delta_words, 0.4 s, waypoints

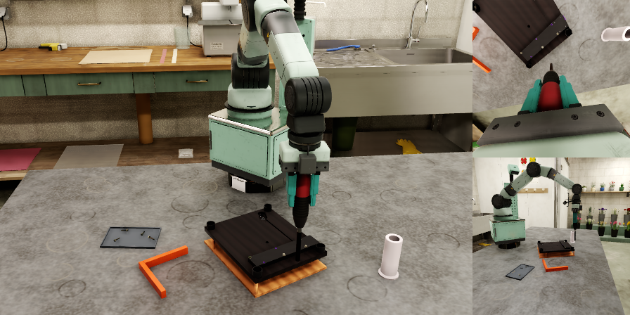R 138 468 847, 0 100 -1, 100 0 6, 34. Camera 712, 0 40 92, 100 0 0

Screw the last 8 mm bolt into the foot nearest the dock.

R left 21 down 9 away 47 tipaway 2 close 34
